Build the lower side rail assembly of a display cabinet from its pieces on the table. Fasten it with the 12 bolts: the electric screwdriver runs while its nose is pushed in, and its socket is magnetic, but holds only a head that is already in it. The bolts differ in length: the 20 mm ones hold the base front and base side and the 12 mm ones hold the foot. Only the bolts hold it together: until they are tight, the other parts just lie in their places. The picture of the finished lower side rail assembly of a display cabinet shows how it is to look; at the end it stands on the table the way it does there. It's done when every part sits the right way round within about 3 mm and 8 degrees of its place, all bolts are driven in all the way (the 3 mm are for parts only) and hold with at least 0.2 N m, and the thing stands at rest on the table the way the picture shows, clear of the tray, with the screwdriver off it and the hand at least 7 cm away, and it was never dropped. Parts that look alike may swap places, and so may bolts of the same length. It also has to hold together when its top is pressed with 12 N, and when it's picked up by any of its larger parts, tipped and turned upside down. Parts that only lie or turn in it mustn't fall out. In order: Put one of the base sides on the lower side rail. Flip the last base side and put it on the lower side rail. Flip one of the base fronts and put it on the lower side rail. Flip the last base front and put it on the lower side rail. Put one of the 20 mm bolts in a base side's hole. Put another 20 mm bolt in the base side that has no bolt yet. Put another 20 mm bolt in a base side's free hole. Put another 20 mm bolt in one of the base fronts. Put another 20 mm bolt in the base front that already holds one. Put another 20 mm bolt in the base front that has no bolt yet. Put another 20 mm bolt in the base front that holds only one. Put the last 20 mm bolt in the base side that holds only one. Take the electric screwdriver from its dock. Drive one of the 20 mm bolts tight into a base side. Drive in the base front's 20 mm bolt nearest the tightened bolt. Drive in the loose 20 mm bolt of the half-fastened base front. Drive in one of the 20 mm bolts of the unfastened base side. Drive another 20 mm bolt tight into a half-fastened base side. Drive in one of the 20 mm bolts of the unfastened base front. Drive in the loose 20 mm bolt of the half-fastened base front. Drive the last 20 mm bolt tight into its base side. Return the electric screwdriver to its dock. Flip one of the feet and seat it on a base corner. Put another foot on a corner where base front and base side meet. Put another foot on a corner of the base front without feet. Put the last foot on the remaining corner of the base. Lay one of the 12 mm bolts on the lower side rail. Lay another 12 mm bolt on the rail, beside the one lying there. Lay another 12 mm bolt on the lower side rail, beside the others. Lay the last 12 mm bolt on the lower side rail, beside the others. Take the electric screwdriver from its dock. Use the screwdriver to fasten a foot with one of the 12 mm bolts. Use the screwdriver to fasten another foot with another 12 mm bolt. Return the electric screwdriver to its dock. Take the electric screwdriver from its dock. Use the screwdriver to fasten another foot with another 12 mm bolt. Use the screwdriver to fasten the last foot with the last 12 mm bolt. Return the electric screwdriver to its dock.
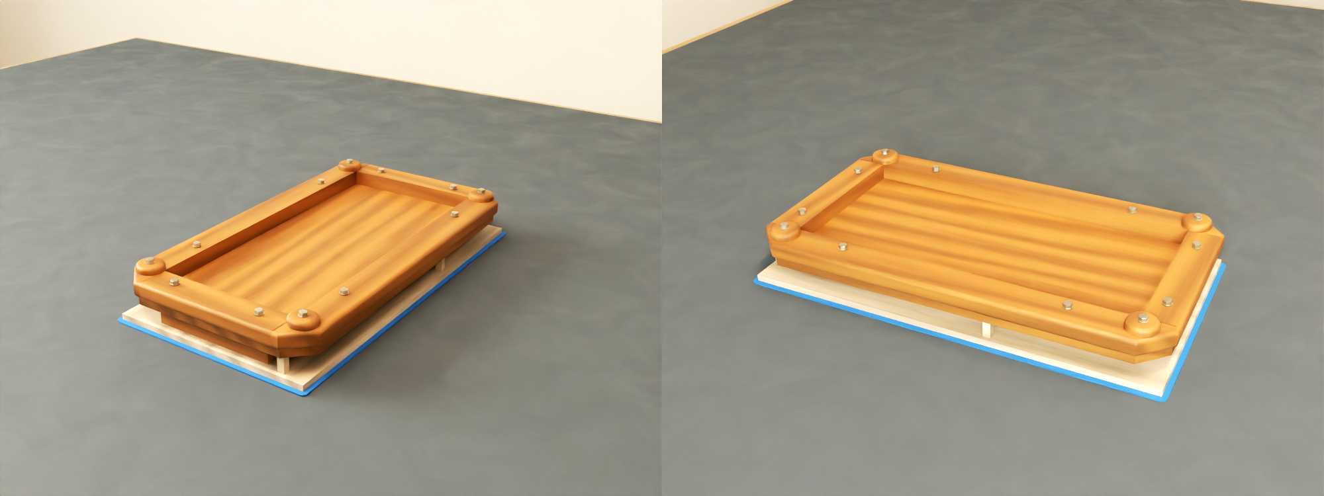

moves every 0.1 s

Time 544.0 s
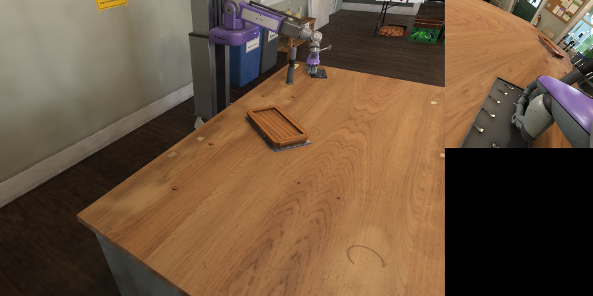C535 R644670694510599496464500407000t518542602i520554602m507533576r492529568l483531561e624614735

R499495500
R499488499
R496479488499502499500t500504498i500498499
R492474475499505498500i500497498m500500499r500500498
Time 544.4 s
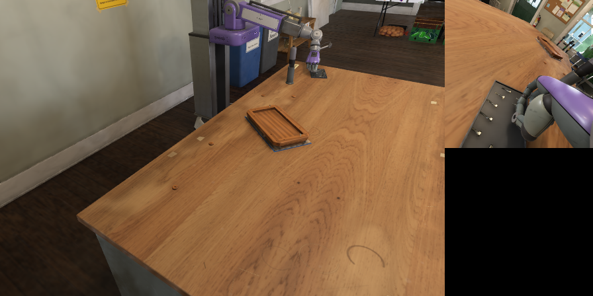C535 R643666692510599496463500407000t518543602i520555603m507533576r492529568l483531561e624611733

R488474464498507497500i501496498m500499497r500500497l500500499
R486474459497507496500t501504498m500499496r500500496l501500498
R484475457497508496500m500499496l501500498
R483476455497508496500r500500497l501501498
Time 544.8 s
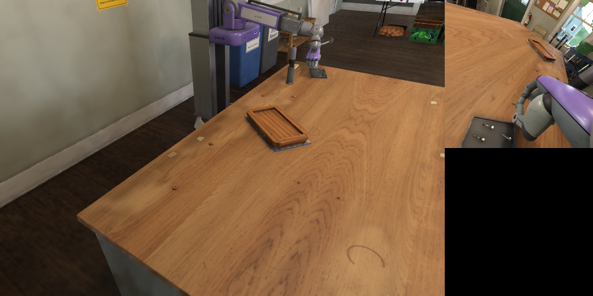C535 R638655676514599492454500411000t518543602i520554603m507532572r492529566l483531559e620603721

R482478455497508496500i500496497m500500498
R482480454497508497500r499500498l500500499
R481482454497509498500
R479485454498509498500
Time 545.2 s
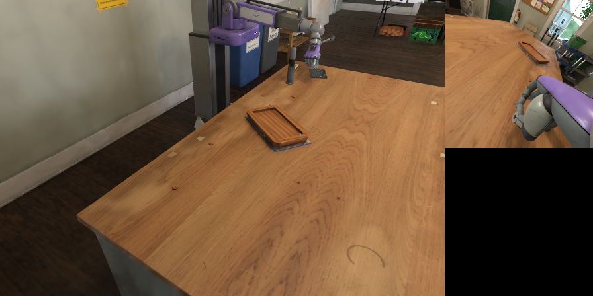C535 R631647657517598487444499417000t518543602i519554603m507532570r492529564l483531557e617597705

R477489455498508498500
R476493455498508499500r500500499
R474497455499508500500
R473499455499507500500
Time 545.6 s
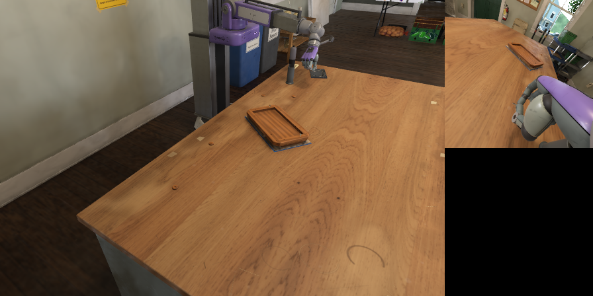C535 R622644638517597484434499425000t518543602i519554603m507532570r492529564l483531557e612594688

R472499456499505501500
R470500456499504502500
R469500457500500504500t500505497
R468499458501495506500
